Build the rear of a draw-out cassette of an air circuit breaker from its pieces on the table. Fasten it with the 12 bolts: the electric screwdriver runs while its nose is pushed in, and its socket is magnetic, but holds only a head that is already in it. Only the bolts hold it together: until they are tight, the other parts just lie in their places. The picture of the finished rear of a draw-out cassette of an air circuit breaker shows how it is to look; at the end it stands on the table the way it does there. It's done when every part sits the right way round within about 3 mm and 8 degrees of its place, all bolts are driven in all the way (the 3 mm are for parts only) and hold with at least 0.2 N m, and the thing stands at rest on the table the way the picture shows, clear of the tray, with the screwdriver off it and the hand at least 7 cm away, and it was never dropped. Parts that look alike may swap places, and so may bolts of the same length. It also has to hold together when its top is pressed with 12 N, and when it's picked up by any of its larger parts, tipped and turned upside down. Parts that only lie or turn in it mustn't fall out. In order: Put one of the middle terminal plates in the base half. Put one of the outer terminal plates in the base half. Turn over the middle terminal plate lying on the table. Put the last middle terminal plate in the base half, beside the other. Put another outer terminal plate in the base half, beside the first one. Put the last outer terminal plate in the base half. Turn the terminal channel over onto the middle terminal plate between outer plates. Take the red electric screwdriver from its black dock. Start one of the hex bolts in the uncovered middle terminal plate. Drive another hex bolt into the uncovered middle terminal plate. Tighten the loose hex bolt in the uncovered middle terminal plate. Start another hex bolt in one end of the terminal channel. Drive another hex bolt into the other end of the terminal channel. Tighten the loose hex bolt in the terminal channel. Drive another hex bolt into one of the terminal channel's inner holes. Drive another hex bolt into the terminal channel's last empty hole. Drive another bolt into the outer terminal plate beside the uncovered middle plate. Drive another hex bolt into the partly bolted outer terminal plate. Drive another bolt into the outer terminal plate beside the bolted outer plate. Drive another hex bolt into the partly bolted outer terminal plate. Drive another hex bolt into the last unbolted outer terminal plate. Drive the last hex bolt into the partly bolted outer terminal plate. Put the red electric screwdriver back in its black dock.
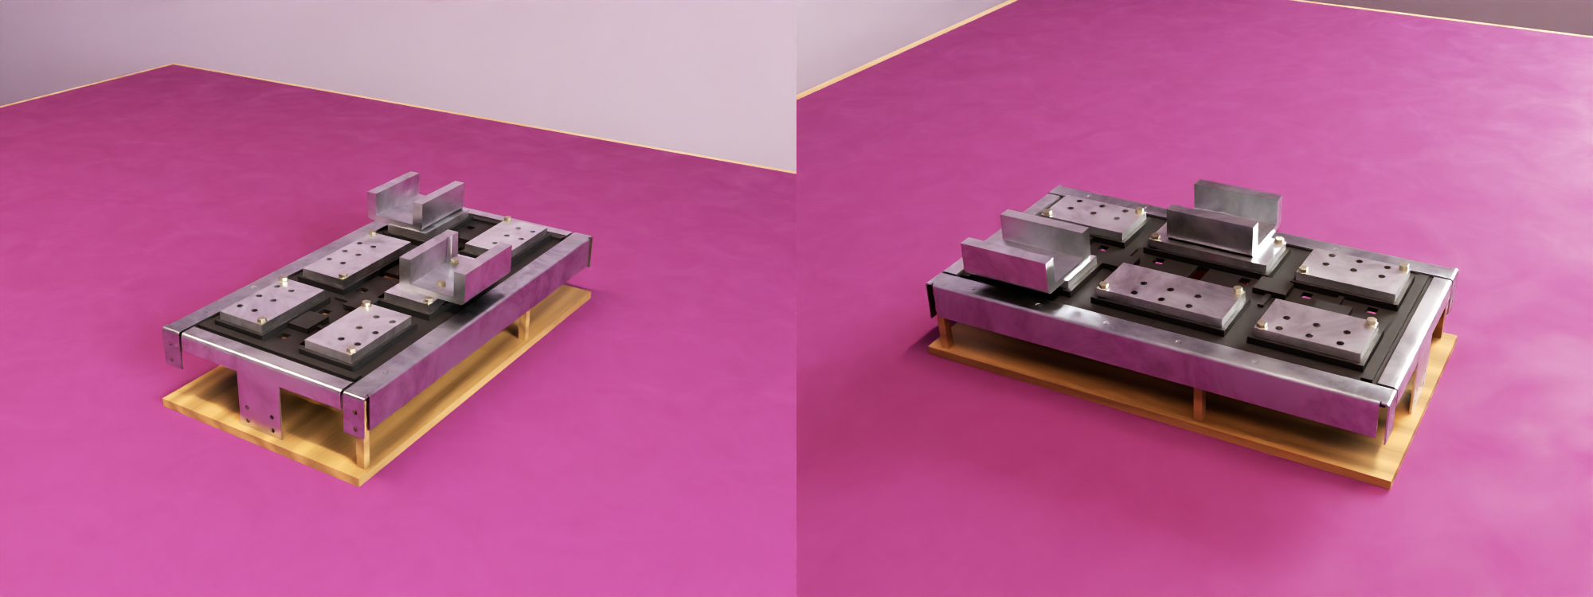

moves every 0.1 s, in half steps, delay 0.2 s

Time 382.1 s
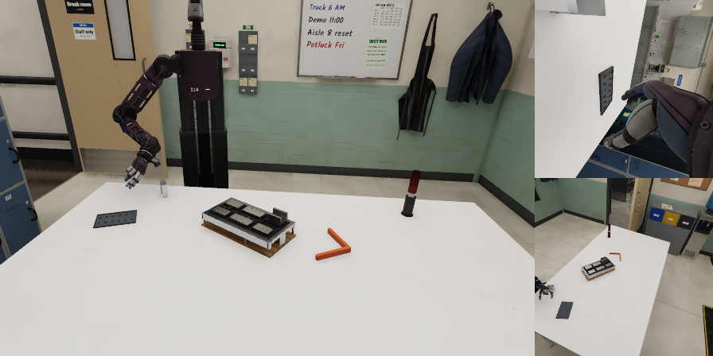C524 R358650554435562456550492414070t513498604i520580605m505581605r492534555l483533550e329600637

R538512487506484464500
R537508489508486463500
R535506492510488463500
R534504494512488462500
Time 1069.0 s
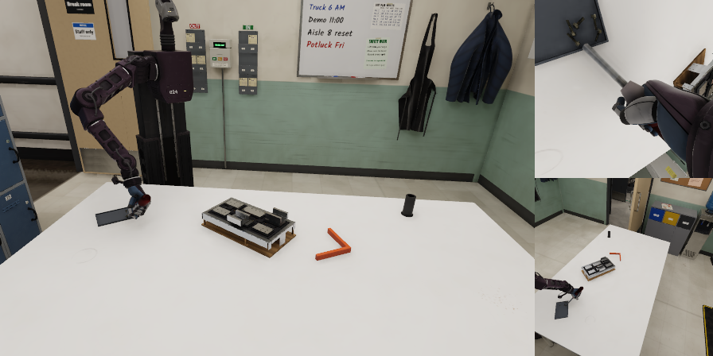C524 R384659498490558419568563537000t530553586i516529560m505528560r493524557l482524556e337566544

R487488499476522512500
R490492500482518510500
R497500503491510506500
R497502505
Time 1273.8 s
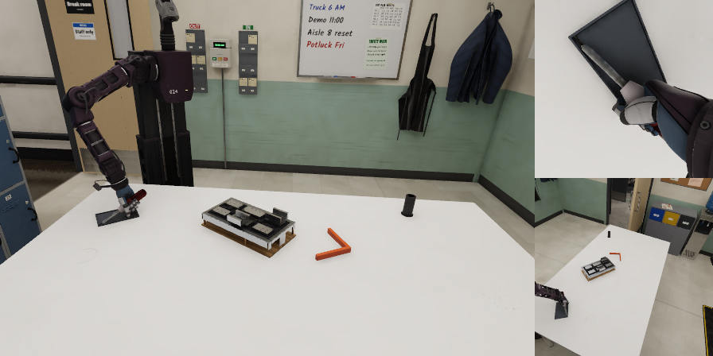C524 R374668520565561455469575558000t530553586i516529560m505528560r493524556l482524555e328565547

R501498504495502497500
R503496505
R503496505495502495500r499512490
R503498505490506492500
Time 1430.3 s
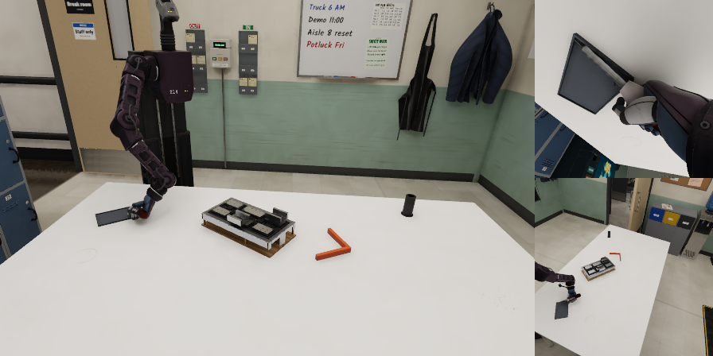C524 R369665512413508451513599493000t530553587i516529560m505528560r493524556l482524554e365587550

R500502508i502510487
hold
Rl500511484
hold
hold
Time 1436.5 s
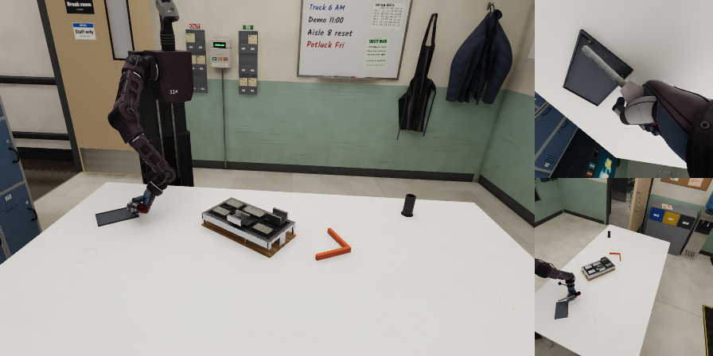C524 R370659512413508451514599492000t530553587i516529560m505528560r493524556l482524554e368579546

R501504496515492478500
R502510500516490474500
R503514503516490474500l500511484
R503514503514490474500
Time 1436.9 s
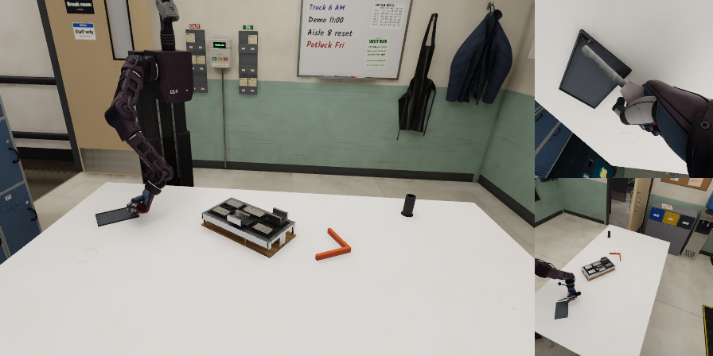C524 R370660511416517449521598498000t530553587i516529560m505528560r493524556l482524554e365575544

R504514501514488472500i502509485
R504514501514488472500
R504514501516488472500
R507512503516488474500i501509485
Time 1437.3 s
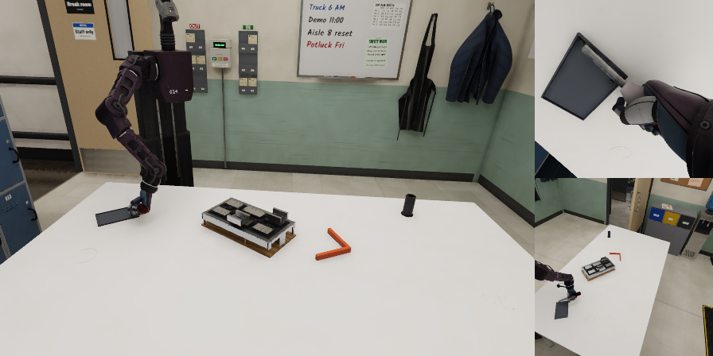C524 R371663511425537446538592510000t530553587i516529560m505528560r493524556l482524554e358573543

R507510504516488474500
R508512506516488474500
R505510505513490476500
hold
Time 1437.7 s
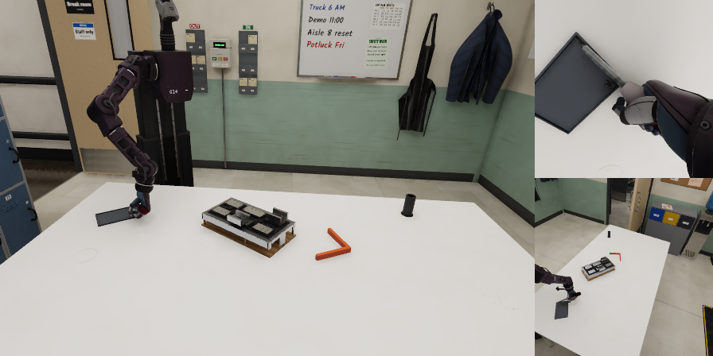C524 R373667511438556445553582524000t530553587i517529560m505528560r493524556l482524554e351571543

hold
hold
hold
hold
hold
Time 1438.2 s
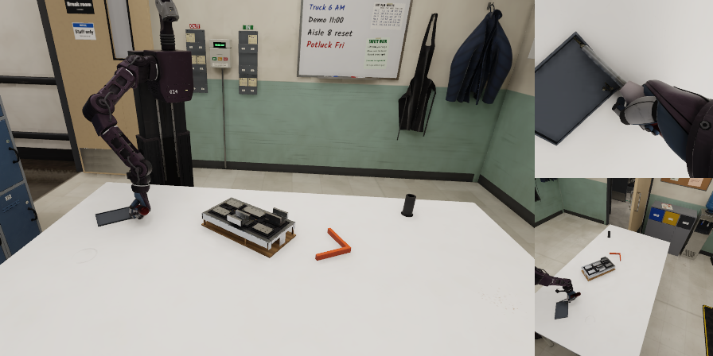C524 R374669512446565446559575531000t530553587i517529560m505528560r493524556l482524554e347571543

hold
hold
hold
hold
hold
hold
hold
hold
Rl499510484
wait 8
R500498502499502502500
R499498504497502503500
R497500507500500500500
R497500507503498495500
R497500507503498493500
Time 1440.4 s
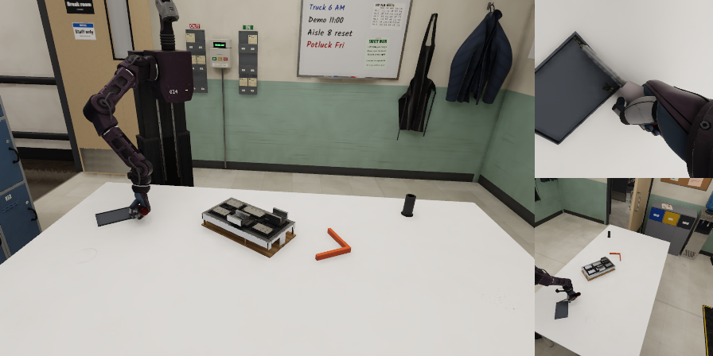C524 R374669512445563446558576529000t530553587i517529560m505528560r493524556l482524554e348571543

R499500504503498493500
R500500502i500509485
R502498501501500498500
R504496501504496491500
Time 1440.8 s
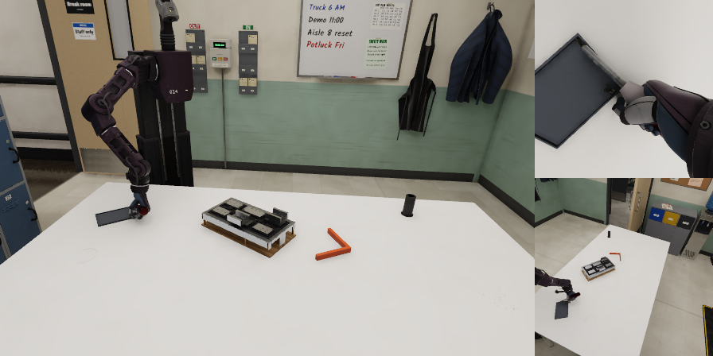C524 R374670512448567447561573532000t530553587i517529560m505528560r493524556l482524554e346571543

R505496503505494486500i501509485
R503496503503496485500
R501498506502498489500l500511484
R501498506502496491500
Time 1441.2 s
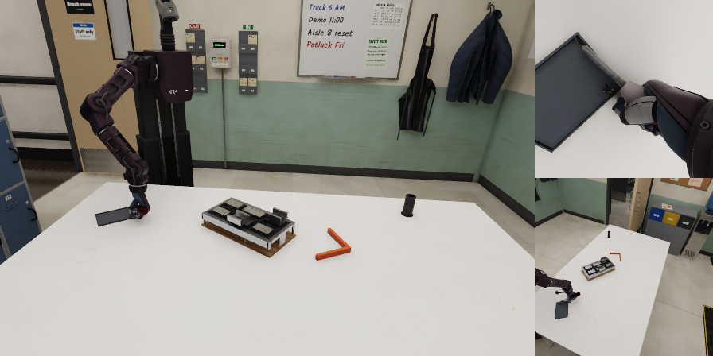C524 R374670512453571447564568535000t530553587i516529560m505528560r493524556l482524554e345570543

R501500506503496493500
hold
R502498501501500498500
R504500501504498493500
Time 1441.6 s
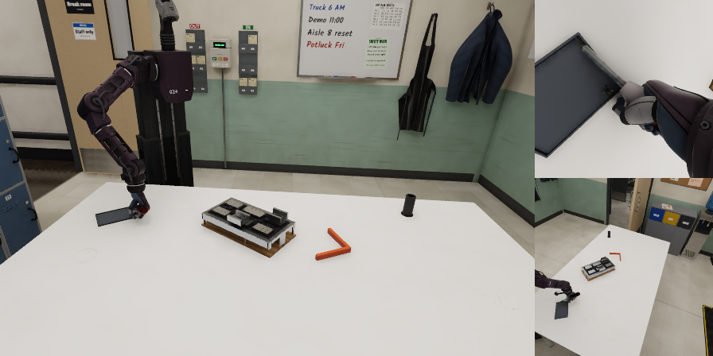C524 R375670513458574447567564537000t530553587i516529560m505528560r493524556l482524554e342570544

R504500501507496488500
R503498503505496486500
R501496506502496489500
R502496508502498491500
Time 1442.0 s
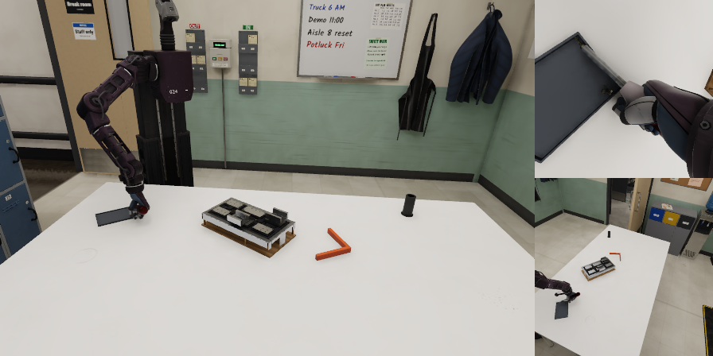C524 R375670512463578449569560541000t530553587i516529560m505528560r493524556l482524554e342570544

R501500506503498493500
R502500501
R504498501501500498500
R504498501504498493500
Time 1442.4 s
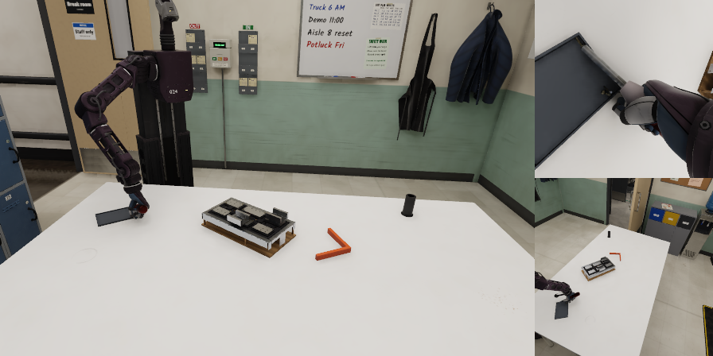C524 R376670513468581450571555543000t530553587i516529560m505528560r493524556l482524554e340569544

R505498503507496488500
R505498503505496486500
R503496505502496489500
R501496506500498492500
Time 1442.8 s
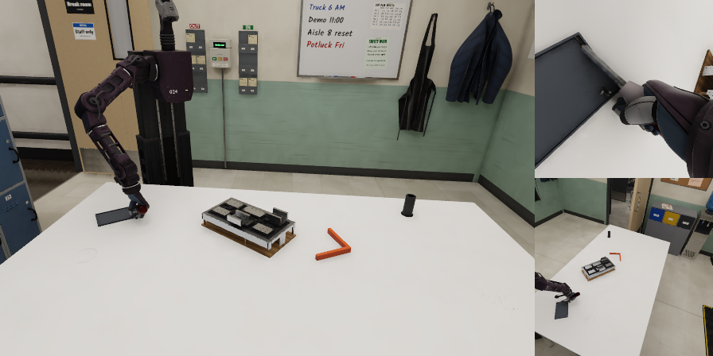C524 R376671513473584452573550547000t530553587i516529560m505528560r493524556l482524554e340569544

R499498506503498493500l499510485
R501500506504498493500
R501500506503498495500
Ri502509485
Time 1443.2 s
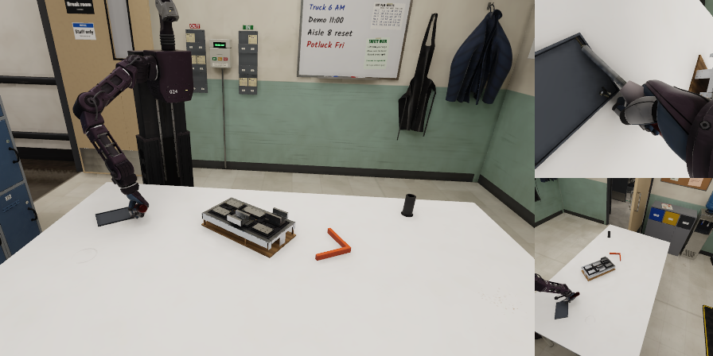C524 R377671513479586453574545549000t530553587i516529560m505528560r493524556l482524554e338570545

R499498504500500498500
hold
Rl499510484
Re458556541
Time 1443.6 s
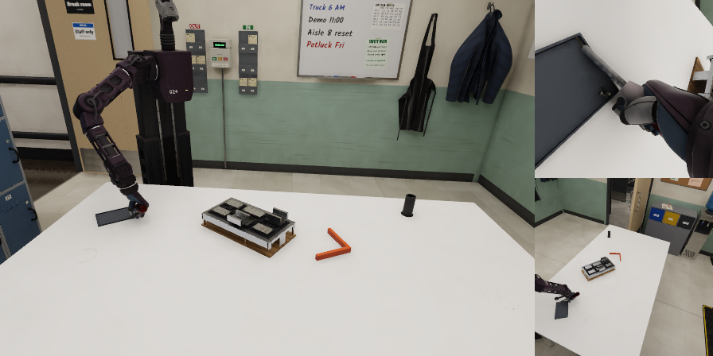C524 R377671514481587454575543551000t530553587i517529560m505528560r493524556l482524554e337570545

hold
hold
hold
hold
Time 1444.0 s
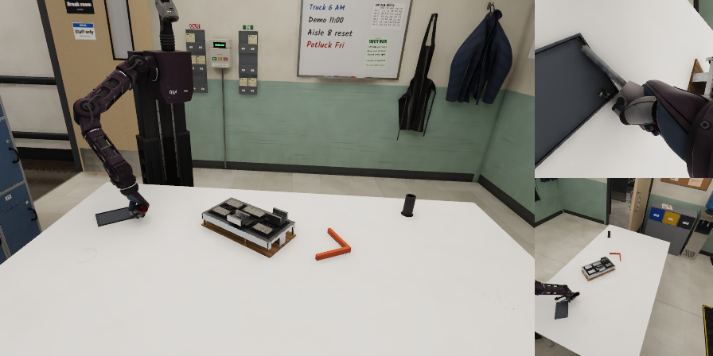C524 R377671514482587455574542552000t530553587i517529560m505527560r493524556l482524554e333576549

hold
Rl500510484
Ri501510486
hold
hold
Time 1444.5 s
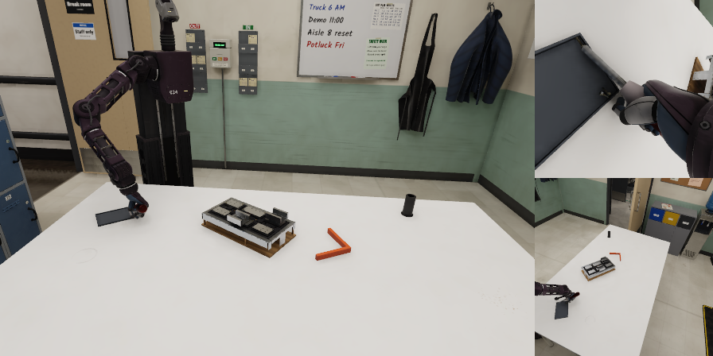C524 R377671514481587454575543551000t530553587i517529560m505527560r493524556l482524554e332577551

hold
Rr499512490
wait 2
R501496504
R500492502498500500500
R502490500r499511489
R502490500
R500492498496504507500
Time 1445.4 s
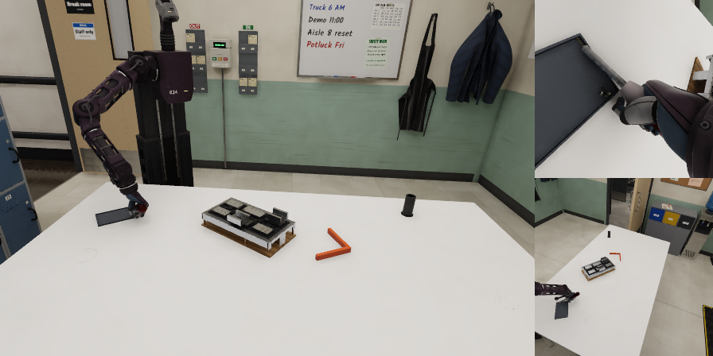C524 R377670513481587454575543551000t530553587i516529560m505528560r493525557l482524554e332577551

R494496499492512516500
R491498498489516523500
R489496496490518527500
R491494496490518527500
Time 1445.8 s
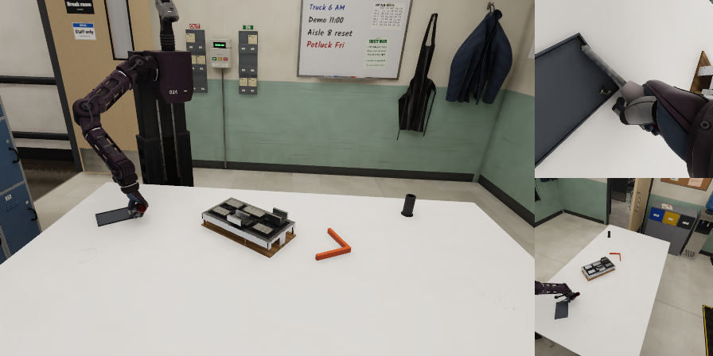C524 R376670513472583452574550545000t530553587i516529560m505528560r493525556l482524554e332576550

R489494498490518527500
R489496498490518527500
R489496498490518529500
R490496500490518529500m500511491
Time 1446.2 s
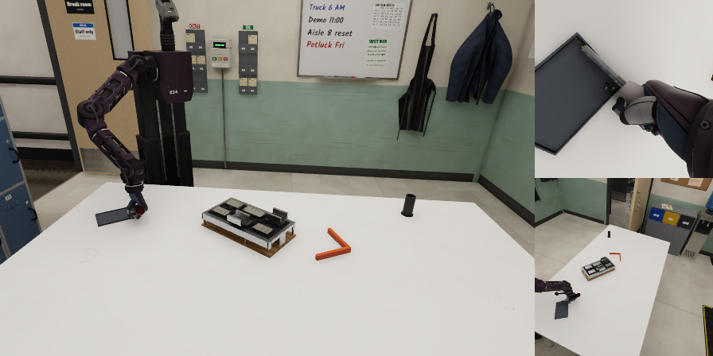C524 R373669511451573451567567532000t530553587i516529560m505528560r493525556l482524554e336578549

R490496500490516529500
R494496499492512520500
R498496500496506509500
R499496502499502502500m500510490l500510483
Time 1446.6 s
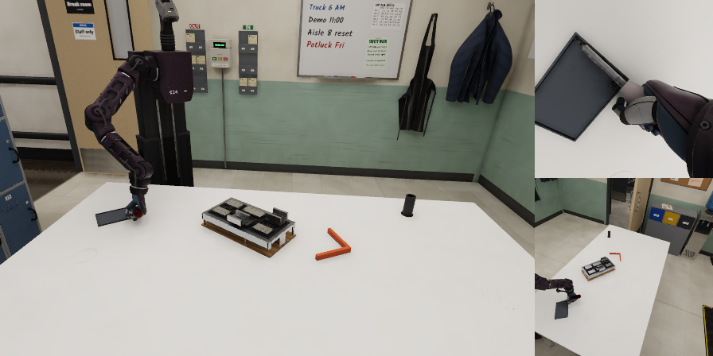C524 R370669511433558454556581520000t530553587i516529560m505528560r493525556l482524554e343581549

hold
hold
Rr498511489
hold
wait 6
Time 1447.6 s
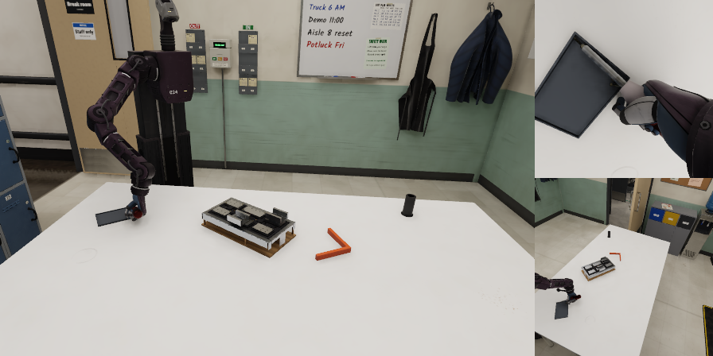C524 R369669510430555455554582518000t530553587i516529560m504528560r492524556l482524554e344581549

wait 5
Rm499510490
hold
hold
hold
R499498502500504498500
R490498502501510494500
R488498503499510494500l499510484
R491494504493508497500
R496490507490504500500r499511488
R498490509490502502500
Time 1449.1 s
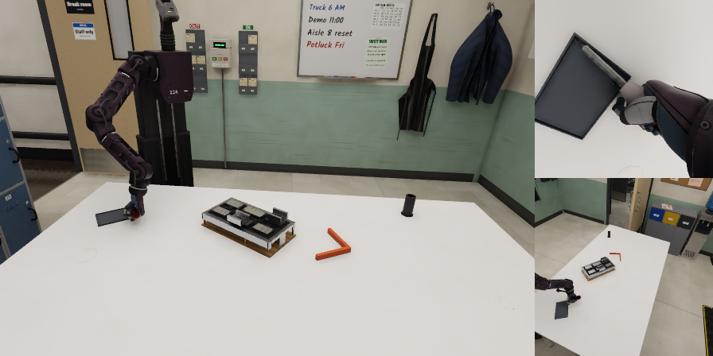C524 R368669511430557458557581515000t530553587i516529560m504528560r492524556l482524554e343581549

R499494506497502503500m500510490
R502502500503502505500
R504504499506502507500r499511489
R502500500501502512500
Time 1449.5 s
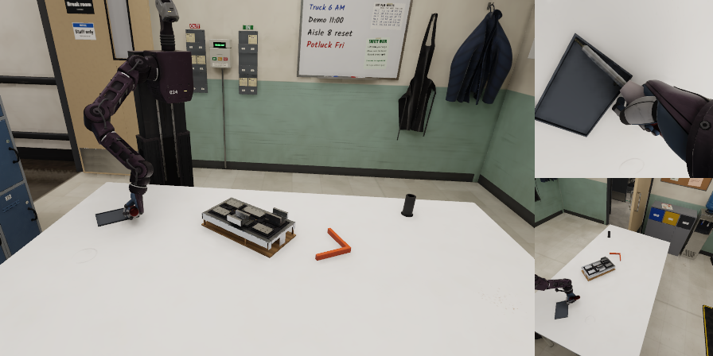C524 R367667511428554456556583509000t530553587i516529560m504528560r493524556l482524554e342581549

R500496502497504513500
R499494504494504510500
R499494506493502506500
R497496507495502505500
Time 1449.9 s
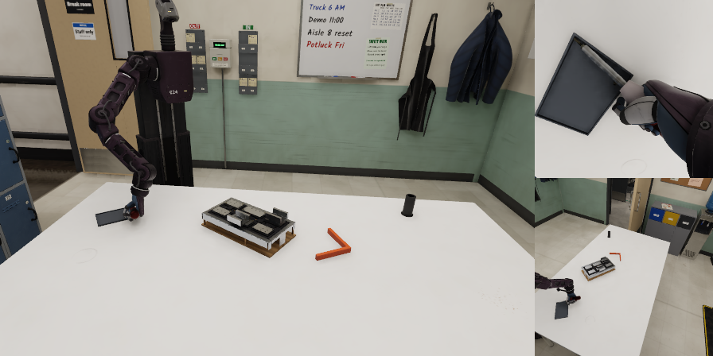C524 R367668511423548459549586509000t530553587i516529560m505528560r493524556l482524554e346583549

R499498504499502504500
R502500500l500511484
R501500498501502506500
R501498498499504513500
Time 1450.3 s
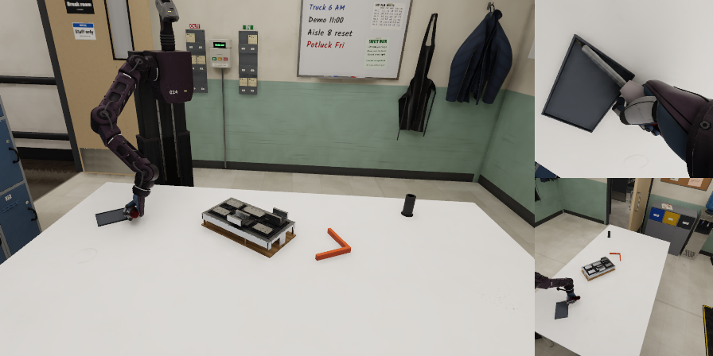C524 R366668511420544459546589506000t530553587i516529560m505528560r493524556l482524554e347583549

R500498502497504513500
R499496504496502511500
R499496506496502507500
R497498507495502505500
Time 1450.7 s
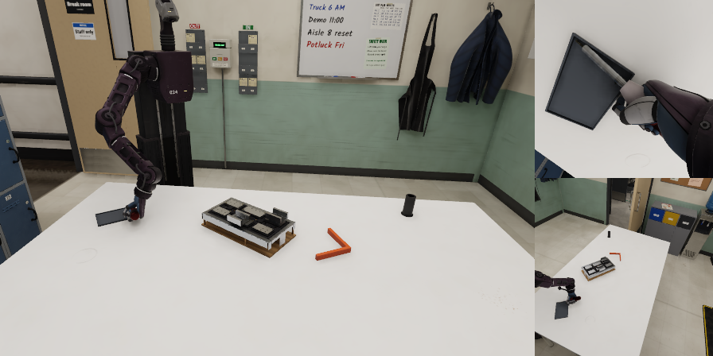C524 R366668511416538461539592505000t530553587i516529560m505528560r493524556l482524554e351585549

R499500504497502505500
R502502500501502504500r498511489
R503500497501502504500
R502496500496504509500
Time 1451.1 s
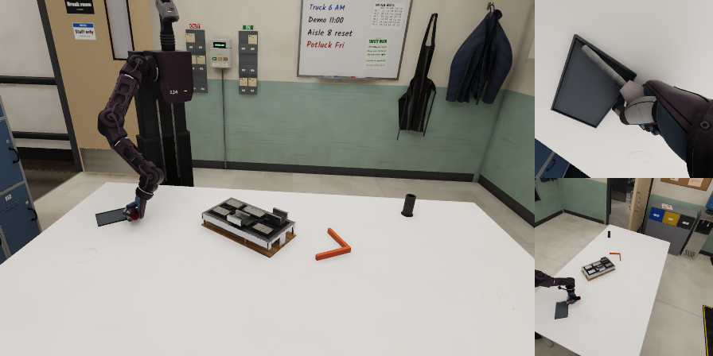C524 R365667511414533461535594503000t530553587i516529560m505528560r493524556l482524554e353586550

R500494502493504512500
R501496504492502510500
R499498506494502508500l499510484
R499498506495502505500
